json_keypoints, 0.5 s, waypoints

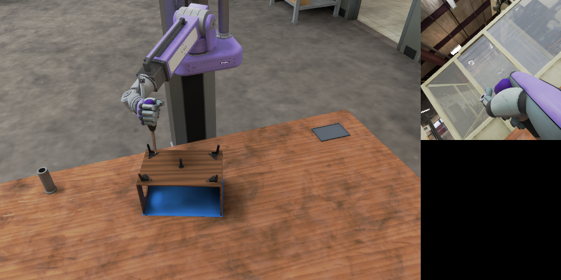R 644 -252 395, 61 79 9, 73 -60 33, 0, tips 36 66 101, 19 31 73, 6 29 74, -8 26 69, -20 27 68. Base. Camera 1567 -364 1031, -74 20 -64, 29 96 -3
{"arm": {"points": [571.0, -346.9, 384.7, 636.4, -246.1, 392.1, 651.0, -258.0, 398.6], "thumb": [35.8, 65.6, 101.4], "index": [18.7, 31.5, 73.4], "middle": [5.6, 28.8, 73.9], "ring": [-8.4, 25.8, 69.0], "little": [-20.1, 27.3, 68.2]}, "base": [0.0, 0.0, 0.000]}

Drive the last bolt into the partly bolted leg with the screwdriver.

{"arm": {"points": [552.4, -375.7, 364.3, 623.1, -279.0, 376.5, 637.0, -292.0, 382.8], "thumb": [34.6, 68.2, 100.4], "index": [19.3, 31.2, 67.6], "middle": [5.9, 28.8, 72.9], "ring": [-8.7, 28.8, 53.1], "little": [-18.0, 27.5, 53.3]}}
